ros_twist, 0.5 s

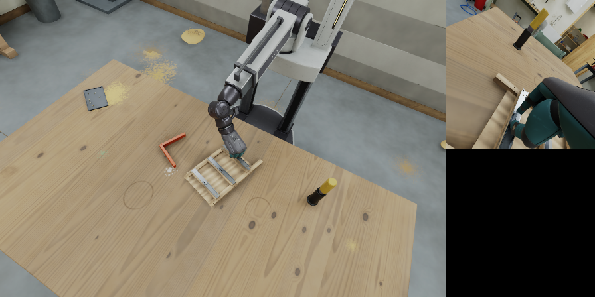R 587 72 51, 2 3 -100, 30 95 4, 0, tips 15 36 121, 16 64 122, 7 33 70, -8 29 64, -17 31 57. Base. Camera 1120 234 943, -50 -21 -84, -50 86 7

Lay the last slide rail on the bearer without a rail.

twist: {linear: {x: 0.004, y: 0.005, z: -0.006}, angular: {x: -0.01, y: 0.00, z: 0.00}}
gripper: {position: 0.000}
thumb: {thumb_x: 0.000, thumb_y: 0.000, thumb_z: 0.000}
index: {index_x: 0.000, index_y: 0.000, index_z: 0.000}
middle: {middle_x: 0.000, middle_y: 0.000, middle_z: 0.000}
ring: {ring_x: 0.000, ring_y: 0.000, ring_z: 0.000}
little: {little_x: 0.000, little_y: 0.000, little_z: 0.000}
cmd_vel: {linear: {x: 0.000, y: 0.000}, angular: {z: 0.000}}
